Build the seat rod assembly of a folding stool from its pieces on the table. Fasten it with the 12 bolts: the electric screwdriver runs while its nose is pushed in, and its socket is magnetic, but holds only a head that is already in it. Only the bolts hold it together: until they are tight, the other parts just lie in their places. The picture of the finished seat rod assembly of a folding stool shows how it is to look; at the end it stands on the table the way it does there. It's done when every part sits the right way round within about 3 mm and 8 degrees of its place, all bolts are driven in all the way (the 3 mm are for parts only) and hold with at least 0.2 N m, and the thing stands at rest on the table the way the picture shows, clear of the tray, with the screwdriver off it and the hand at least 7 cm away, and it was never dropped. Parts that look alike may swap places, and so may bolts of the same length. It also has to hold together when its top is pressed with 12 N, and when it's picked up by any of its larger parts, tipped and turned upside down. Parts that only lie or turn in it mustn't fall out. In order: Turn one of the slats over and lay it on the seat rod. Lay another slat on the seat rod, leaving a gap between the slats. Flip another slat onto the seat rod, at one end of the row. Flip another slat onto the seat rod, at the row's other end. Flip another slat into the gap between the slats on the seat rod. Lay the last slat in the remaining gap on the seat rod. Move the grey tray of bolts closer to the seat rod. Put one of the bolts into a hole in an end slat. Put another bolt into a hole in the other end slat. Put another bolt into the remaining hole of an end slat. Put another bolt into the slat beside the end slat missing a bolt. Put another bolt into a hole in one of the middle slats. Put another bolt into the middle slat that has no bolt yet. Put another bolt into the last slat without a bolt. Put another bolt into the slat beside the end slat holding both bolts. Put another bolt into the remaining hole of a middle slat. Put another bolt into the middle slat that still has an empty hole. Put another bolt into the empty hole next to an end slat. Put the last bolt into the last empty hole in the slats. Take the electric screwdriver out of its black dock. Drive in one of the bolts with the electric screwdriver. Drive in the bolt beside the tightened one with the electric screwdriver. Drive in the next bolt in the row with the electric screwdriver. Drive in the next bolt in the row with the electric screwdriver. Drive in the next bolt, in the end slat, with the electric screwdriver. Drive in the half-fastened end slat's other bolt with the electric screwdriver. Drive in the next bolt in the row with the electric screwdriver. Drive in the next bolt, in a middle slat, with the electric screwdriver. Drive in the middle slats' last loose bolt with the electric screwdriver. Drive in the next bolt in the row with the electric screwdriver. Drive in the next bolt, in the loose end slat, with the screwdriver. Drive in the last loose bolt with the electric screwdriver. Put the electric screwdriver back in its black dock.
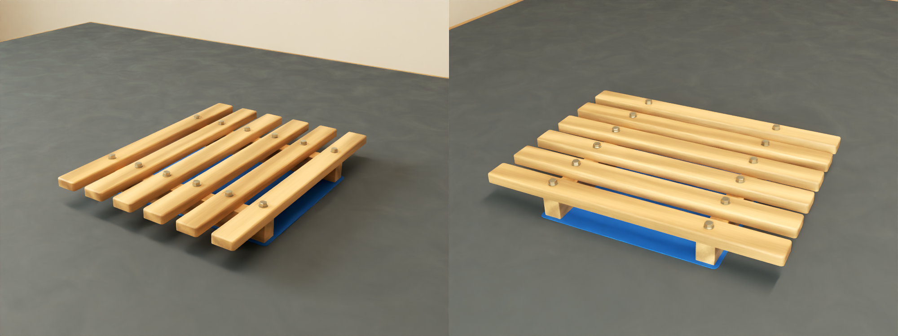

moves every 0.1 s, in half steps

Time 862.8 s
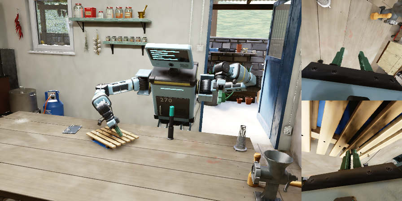C515 R456663612552585500496502600008e411605686 L605596587490591459478458412044e676574638

hold
hold
hold
hold
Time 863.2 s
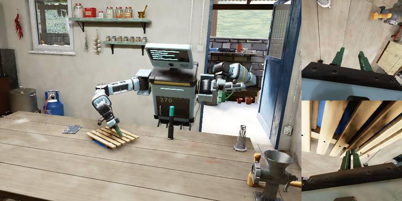C515 R456663612552585500496502600008e411605686 L605596587490591459478458412044e676574638

hold
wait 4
R500504500
R500506500
R500506500
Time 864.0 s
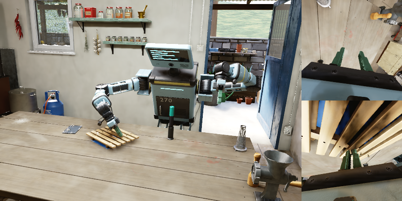C515 R456664612552585500496502600008e411605686 L605596587490591459478458412044e676574638

R500504500500500500515
R500502500500500500506
hold
hold
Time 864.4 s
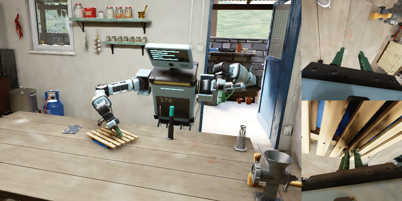C515 R456664612552585500496502600014e411605686 L605596587490591459478458412044e676574638

hold
hold
hold
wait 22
R500498500
